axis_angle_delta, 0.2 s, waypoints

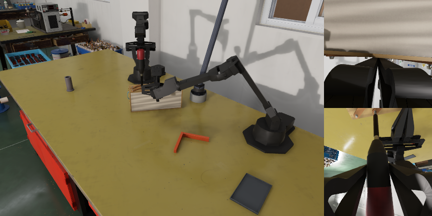R 337 -110 277, 46 59 -66, -79 61 0, 36. L 271 -75 135, -58 -75 -31, 79 -61 -1, 0. Camera 1002 781 664, -58 -64 -50, -74 67 1

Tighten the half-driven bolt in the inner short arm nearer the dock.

right position: 0.0 -0.1 -0.6; rotation: -0.25 0.96 -0.13 0.5; gripper: 2.6
left position: 0.0 0.0 0.0; rotation: 0.91 -0.40 -0.13 0.9
